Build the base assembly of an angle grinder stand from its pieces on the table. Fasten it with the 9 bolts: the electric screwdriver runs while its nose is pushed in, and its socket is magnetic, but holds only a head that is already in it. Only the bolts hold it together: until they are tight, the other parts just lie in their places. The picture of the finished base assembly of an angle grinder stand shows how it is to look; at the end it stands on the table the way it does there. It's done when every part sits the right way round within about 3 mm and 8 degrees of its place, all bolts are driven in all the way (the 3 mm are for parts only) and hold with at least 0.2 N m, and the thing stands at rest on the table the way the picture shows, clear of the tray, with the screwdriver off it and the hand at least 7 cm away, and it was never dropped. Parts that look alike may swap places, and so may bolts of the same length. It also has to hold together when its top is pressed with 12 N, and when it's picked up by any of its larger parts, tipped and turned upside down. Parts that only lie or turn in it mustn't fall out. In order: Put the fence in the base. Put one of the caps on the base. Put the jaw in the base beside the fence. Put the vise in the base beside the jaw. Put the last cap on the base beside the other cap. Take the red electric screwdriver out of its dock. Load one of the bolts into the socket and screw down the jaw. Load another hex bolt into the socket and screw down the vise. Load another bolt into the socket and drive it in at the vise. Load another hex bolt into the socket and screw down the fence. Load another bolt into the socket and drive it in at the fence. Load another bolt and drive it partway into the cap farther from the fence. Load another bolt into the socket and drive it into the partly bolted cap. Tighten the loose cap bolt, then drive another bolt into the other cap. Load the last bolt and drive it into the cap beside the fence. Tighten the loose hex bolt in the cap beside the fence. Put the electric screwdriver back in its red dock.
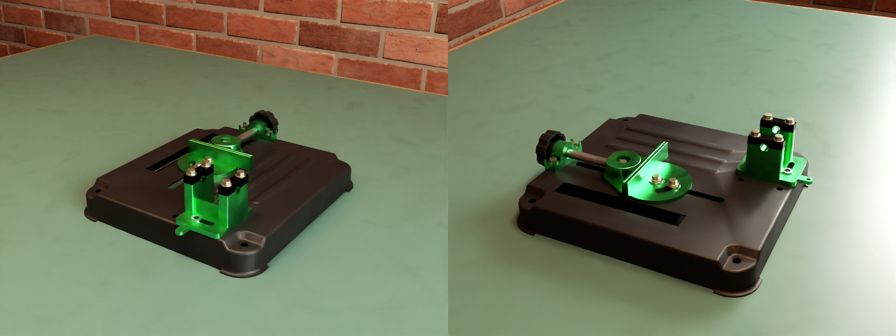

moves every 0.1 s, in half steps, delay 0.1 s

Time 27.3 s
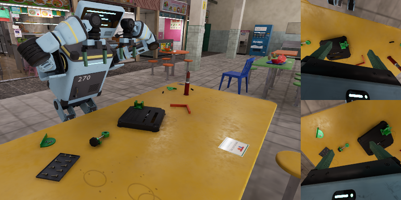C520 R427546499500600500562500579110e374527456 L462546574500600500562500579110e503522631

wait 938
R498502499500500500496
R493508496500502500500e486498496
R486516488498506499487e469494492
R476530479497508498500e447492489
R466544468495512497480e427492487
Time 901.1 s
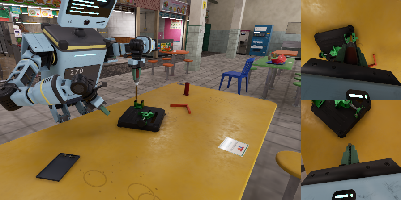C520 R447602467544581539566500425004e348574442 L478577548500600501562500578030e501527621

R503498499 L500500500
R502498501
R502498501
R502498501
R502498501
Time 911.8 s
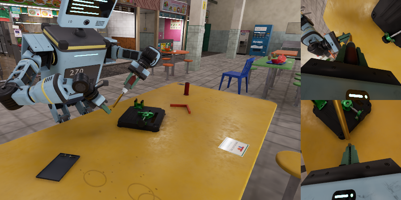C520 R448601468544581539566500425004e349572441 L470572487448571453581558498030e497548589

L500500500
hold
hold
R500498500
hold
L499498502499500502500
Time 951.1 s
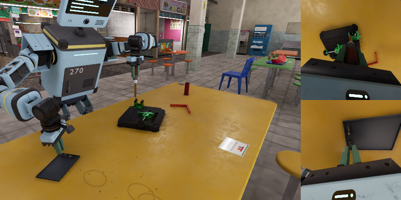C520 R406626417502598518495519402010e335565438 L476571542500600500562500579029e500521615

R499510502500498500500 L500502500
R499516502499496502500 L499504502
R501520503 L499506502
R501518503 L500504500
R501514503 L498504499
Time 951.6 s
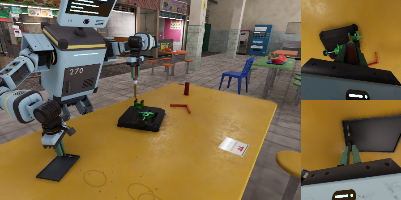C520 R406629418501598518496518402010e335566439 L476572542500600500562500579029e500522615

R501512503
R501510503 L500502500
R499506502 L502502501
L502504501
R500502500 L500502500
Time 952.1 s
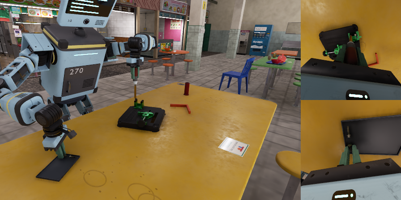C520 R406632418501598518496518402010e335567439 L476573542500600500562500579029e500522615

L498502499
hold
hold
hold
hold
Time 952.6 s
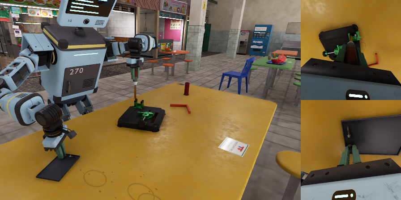C520 R406632418501598518496518402010e336567439 L476574542500600500562500579029e500523615

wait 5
R500502500502500501497
L501500498
R500502500500500500495 L501502498
R500500500 L500506500
L499506502
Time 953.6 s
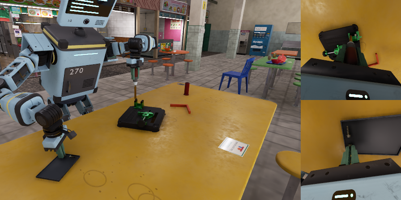C520 R406632418501598518496518402003e336567439 L476575542500600500562500579029e501523615

L499506502
L500504500
R500496500 L498504499
R500488500 L498504499
R500472500
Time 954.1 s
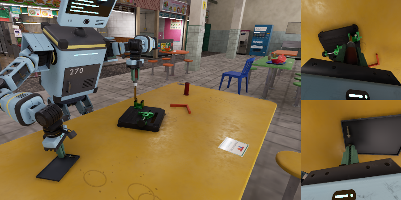C520 R406632418501598518496518402003e336567439 L476576542500600500562500579029e501524615

R500460500 L500500500
R500464500
R500476500
R500488500 L500500500
hold
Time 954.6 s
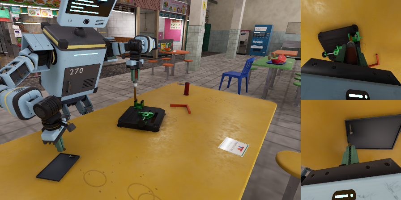C520 R406624418501598518496518402003e335564438 L476577542500600501562500579029e501524615

hold
hold
hold
hold
hold
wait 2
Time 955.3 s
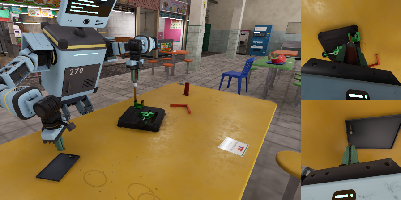C520 R406623418501598518496518402003e335564438 L476577542500600501562500579029e501524615

hold
hold
hold
hold
R502498504501498498500 L500502500
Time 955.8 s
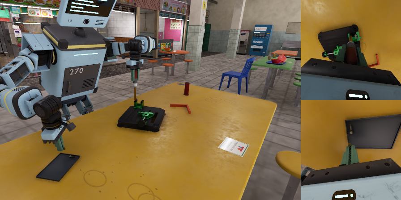C520 R406623418501598518496518402003e335564438 L476577542500600501562500579029e501524615

R508494510501496496500 L500504500
R521490523499490490500 L500508500
R534484539501484484500 L500512500
R547478555502478479500 L500512500
R558472565502474475500 L500512500
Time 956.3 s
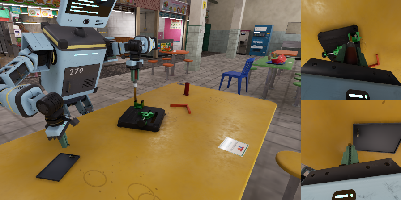C520 R412621425508598519507519402003e334565438 L476577542500600501562500579029e501524615

R563470571503470471500
R564468574502468468500 L500510500
R565468576503470471500
R565468579503470471500 L500512500
R566468578501468469500
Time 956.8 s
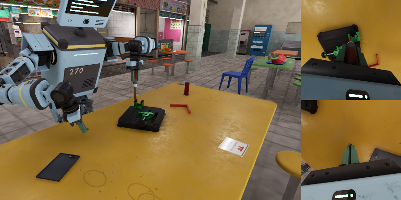C520 R429612446528592526539514409004e338568439 L476578542500600501562499579029e501525615

R566468578501470469500
R562470570503472473500
R552472559504476476500 L502510501
R539478543502484482500 L502510501
R526484527501490488500
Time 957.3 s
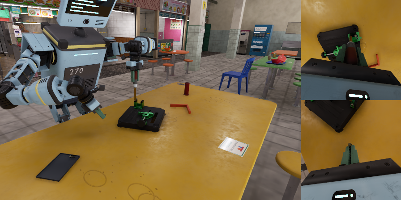C520 R444604463541583536562503422004e345572441 L476578542500600500562500579029e501525615

R516490513500494493500 L500510500
R508496506
R505498503 L500510500
R503498502 L500510500
R502498501 L500510500
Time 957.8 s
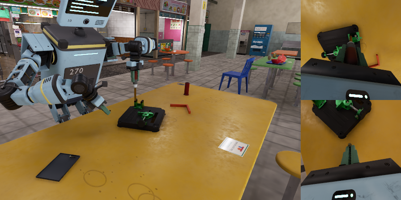C520 R448602467545581539566499425004e348573442 L476578542500600500562500579029e501525615

R502498501
R503498499 L500510500
R503498499
L500510500
R502498501
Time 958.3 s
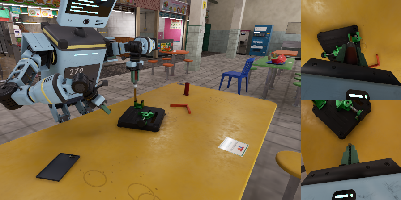C520 R448601468544581539566499425004e348572442 L476579542500600500562500579029e501525615

hold
hold
hold
hold
hold
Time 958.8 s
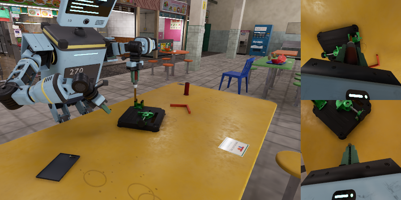C520 R448601468544581539566499425004e349572442 L476579542500600500562500579029e501525615

hold
hold
L500508500500502500500
L500506500
L500502500
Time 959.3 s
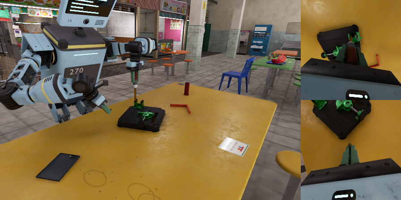C520 R448601468544581539566499425004e349572442 L476579542500600500562500579030e501525615

L500498500
L500498500
L500498500
hold
hold
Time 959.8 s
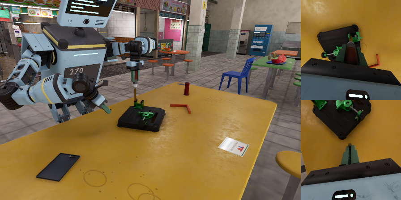C520 R448601468544581539566499425004e349572442 L476578542500600500562500579030e501525615

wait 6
L500496500
L500490500
L500480500
L499474502
L500478507
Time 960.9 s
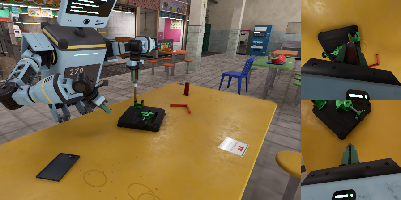C520 R448601468544581539566499425004e349572442 L476575542500600500562500578030e501523615

L504482515
L508488524
L507496529502500501500e498494528
L504502522
L502504511
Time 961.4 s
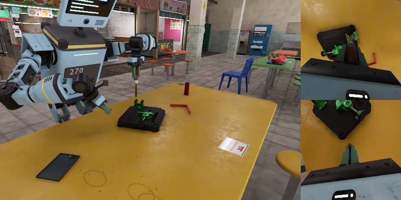C520 R448601468544581539566499425004e349572442 L478572547499600501562500578030e500522621

L501506503
L500504500
L500504500
L500504500
hold
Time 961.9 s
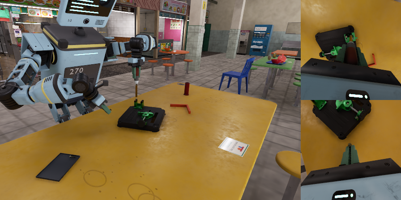C520 R448601468544581539566499425004e349572442 L478574548499600501562500578030e500523621

L500500500
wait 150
L500500500
L500502500
L500504500
L501504498
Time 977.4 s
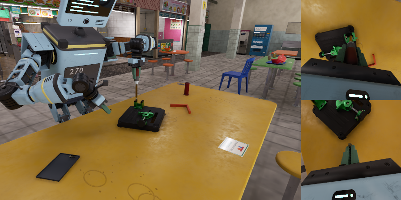C520 R448601468544581539566499425004e349572442 L478575548499600501562500578030e500524621

L501504498
L498502499
L499502502
L499502502
hold
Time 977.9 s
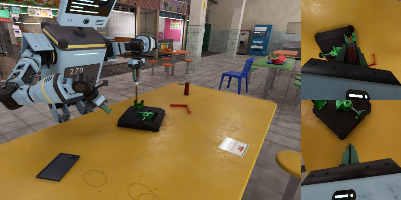C520 R448601468544581539566499425004e349572442 L478576548499600501562500578030e500524621

L500500500500514500500
L500502500500540500500
L502502501500560500500
L502502501500568500500
L502502501500568500500e501502503
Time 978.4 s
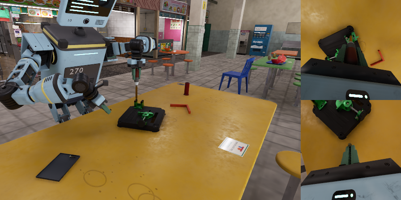C520 R448601468544581539566499425004e349572442 L478576548500600501584500554030e501526621

L502502501500568500500
L500502500500568500500
L501502498500568500500
L501498498500568500500
L501496498500568500500e500498500
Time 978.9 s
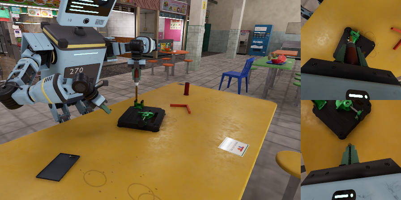C520 R448601468544581539566500425004e349572442 L478577548500600501600500491030e501528621

L500496500498554499500
L500496500498528499500
hold
L501496498500500500500
hold
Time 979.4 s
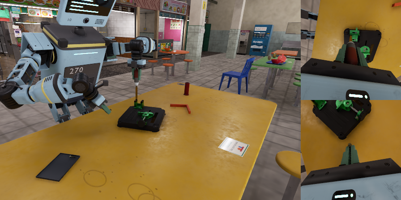C520 R448601468544581539566500425004e348571442 L478577548500600501592500460030e501527621

hold
hold
hold
hold
hold
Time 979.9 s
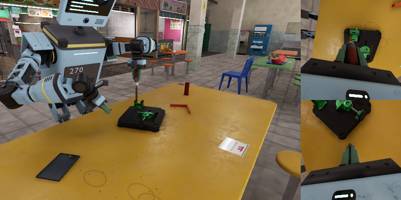C520 R448601468544581539566499425004e348571442 L478577548500600501592500460030e501527621

hold
L500500500
L500502500
L500506500
L500508500
L500510500
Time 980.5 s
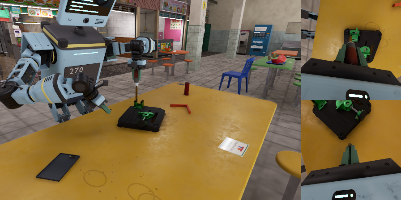C520 R448601468544581539566499425004e348571442 L478577548500600501592500460030e501528621

L500512500
L500512500
L501512498
hold
hold
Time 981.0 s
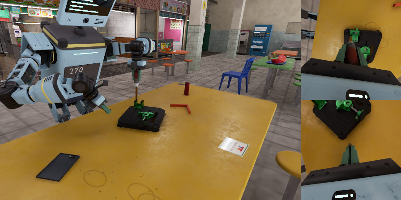C520 R448601468544581539566499425004e348571442 L478578548500600501592500460030e501528621

hold
hold
L500510500
hold
L500510500
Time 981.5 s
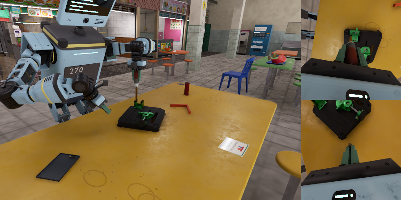C520 R448601468544581539566499425004e348571442 L478579548500600501592500460030e501528621

hold
hold
hold
L500510500
hold
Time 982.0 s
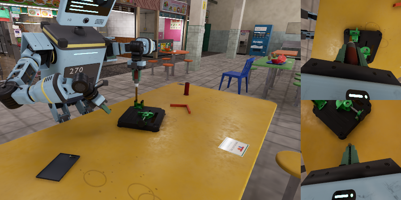C520 R448601468544581539566499425004e348571442 L478579548500600501592500460030e501528621

hold
hold
hold
hold
L501508498
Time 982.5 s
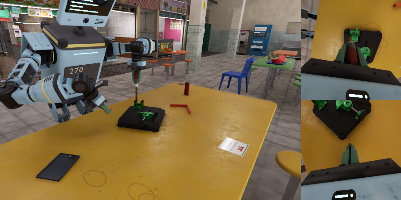C520 R448601468544581539566499425004e348571442 L478579548500600501592500461030e501529621

hold
L501506498
L500502500
L500498500
L502498501
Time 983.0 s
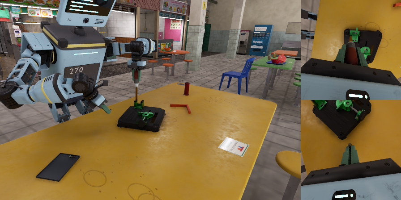C520 R448601468544581539566499425004e348571442 L478578548500600501592500460030e501528621

hold
hold
L501500498
hold
hold
hold
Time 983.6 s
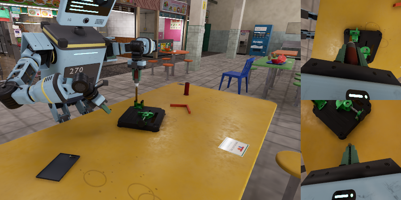C520 R448601468544581539566499425004e348571442 L478578548500600501592501460030e501528621

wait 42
L500498500
hold
L500492500
L501486498
L501478498
L498470499
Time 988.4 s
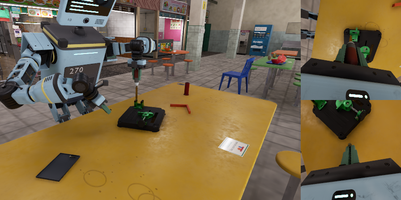C520 R448601468544581539566499425004e348571442 L478576548500600501592500460030e501528621

L496464492498498503500
L497466476496494509500
L497474457493490514500e500490478
L493482438488484521500
L489488423487480527500
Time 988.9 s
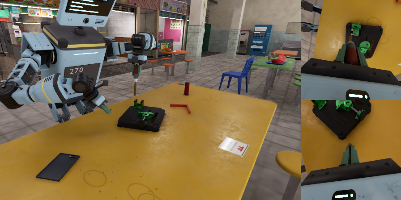C520 R448601468544581539566500425004e349572442 L477568539489599494594508468030e501525616

L488496410483476532500
L488502403482474534500
L490502400481474536500e499528454
L491502398481474536500
L491502401482474534500
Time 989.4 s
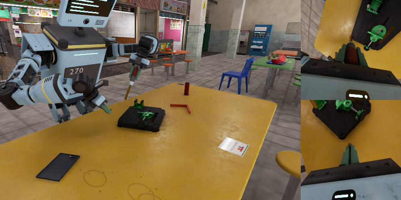C520 R448601468544581539566500425004e349573442 L474568512462589474592536487030e501533603

L490500402481476533500
L489506411483478529500e489532459
L489508426487482523500
L487510443491488518500
L487516462495492511500
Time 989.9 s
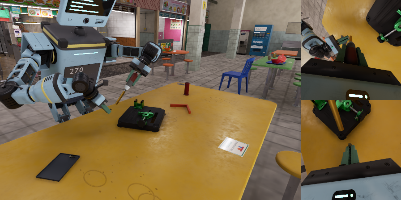C520 R448601468544581539566500425004e348572442 L472570490448573455582557497030e498541591

L490508479497496505500
L492506490
L493506496
hold
hold
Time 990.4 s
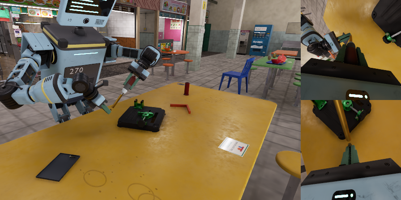C520 R448601468544581539566499425004e349572442 L470572487448571453581558497030e497543589

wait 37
R502498501
R503494502
R504490505
R504492505
R504494505
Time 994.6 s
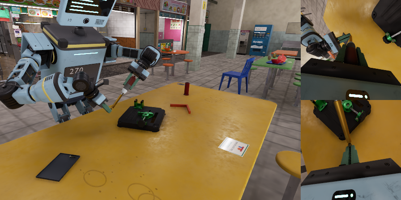C520 R449599469544581539566499425004e350571442 L470572487447571453581558497030e497543589

R503496502 L498500499511486509500
R503496502 L498500499525466524500
L499498502533454529500e504484505
L499500502535452530500
R502496501 L498500499534454532500
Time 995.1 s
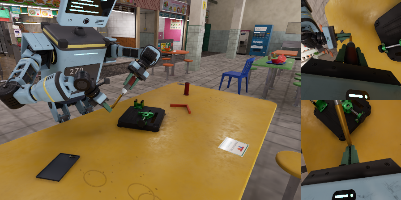C520 R450599469544581539566500425004e351572442 L470572487448571453563569535030e498541590

L498498499534454532500
L498500499535452530500e500482500
R502498504 L498500499535452530500
L498502499534454532500
L499502497534454532500
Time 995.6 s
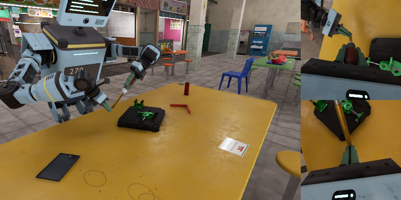C520 R450599469544581538566500425004e351571442 L469572487447571453517563576030e498537590

L501500498535452530500e501480498
L499500497535452530500
R501496503 L498500499524466521500
hold
L498502499501498503500
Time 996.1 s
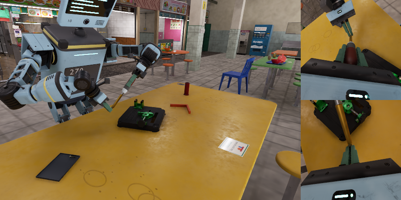C520 R450599469544581538566499425004e351572442 L470571487447571453478542588030e498533590

hold
hold
R503496502
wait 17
R500500500
R498502499
R497502498
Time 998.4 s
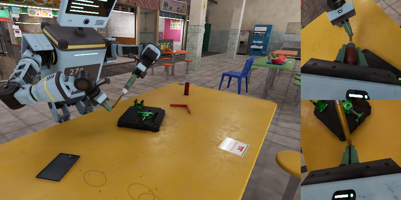C520 R450599469544581539566500425004e351572442 L470572487447570453477541588030e498534590

L498500499495506497500
R500498500 L500498500484522485500
R502498501 L500498500472538474500
R502498501 L499500502465546470500
R502498501 L499500502463548468500e499512502
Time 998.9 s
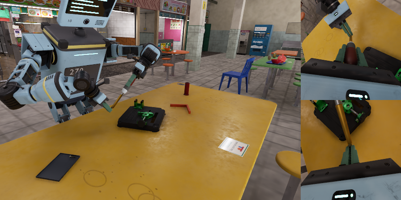C520 R450599469544581539566499425004e350572442 L470572487447571453502556583030e498536590

L502500501465548470500
R503498502 L500500500465548470500
L500506500465546470500
L498500499463546468500
R502496501 L497500501463548468500e501508498
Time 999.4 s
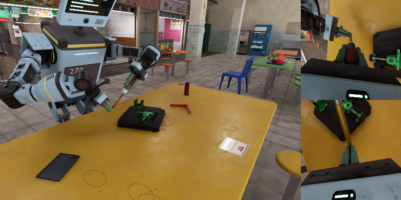C520 R450599469544581538566499425004e351571442 L470572487447571453552571548030e497541590

R502496501 L497500501465548470500
L500502500465546470500
L498500499468542472500
L498502499482524483500
R501496503 L498502499494508494500
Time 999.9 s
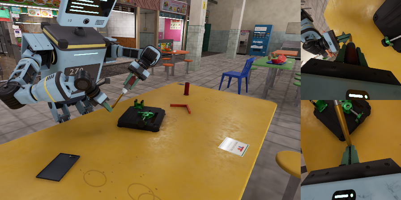C520 R450599469544581538566500425004e351571442 L470572487447571453581559499030e497543590

hold
hold
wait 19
R498498499
R497500498
R495504497
